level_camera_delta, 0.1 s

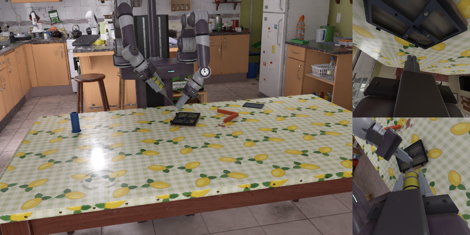R -97 405 1645, 59 80 10, -35 37 -86, 36. L -4 515 1663, -63 77 -12, 19 0 -98, 1. Base. Camera 602, -1 33 94, 100 3 0

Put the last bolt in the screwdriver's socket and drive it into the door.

R500501499512516502491 L499499500500500501499 B500500500
